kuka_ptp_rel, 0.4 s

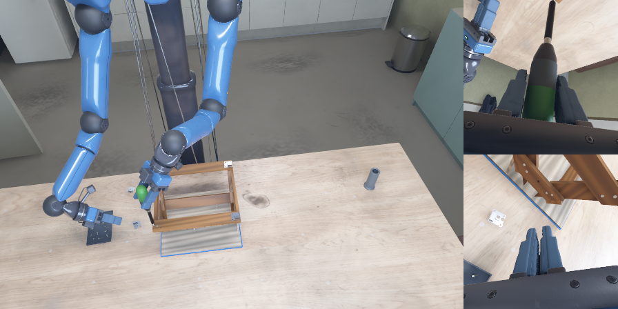R joints 28 21 52 43 -100 3, 479 -261 899, -2 77 -64, 57 53 62, 8. L joints -27 21 98 21 -84 -28, 563 -118 1119, 32 -56 -76, 86 51 -1, 39. Torso joints 832. Base. Camera 1253 102 2051, -67 7 -74, 13 99 -3

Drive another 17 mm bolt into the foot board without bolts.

R: PTP_REL {A1 -0.58, A2 0.98, A3 -1.22, A4 -8.14, A5 1.96, A6 -30.97}
R: GRIP(8.8)
L: GRIP(28.6)
